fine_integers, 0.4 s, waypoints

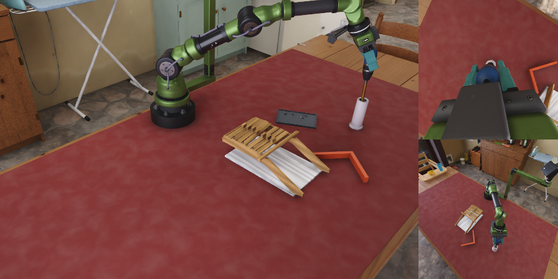R 506 446 250, 37 31 -87, 66 -75 2, 40. Camera 985 -755 771, -59 56 -58, 69 73 1
50570,44606,24993,-27043,-10263,-7088,4048

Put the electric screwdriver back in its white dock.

51307,45119,19484,-27377,-10402,-6457,83
